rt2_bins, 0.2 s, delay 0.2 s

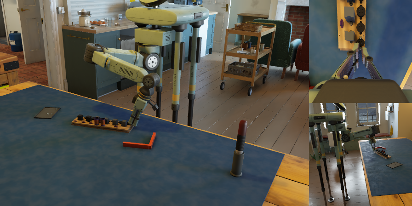R 574 151 36, 13 -34 -93, -95 -33 -1, 6. Base. Camera 1718 994 707, -79 -49 -37, -54 84 2

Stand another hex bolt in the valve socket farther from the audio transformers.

0 128 128 128 128 128 128 210 128 128 128
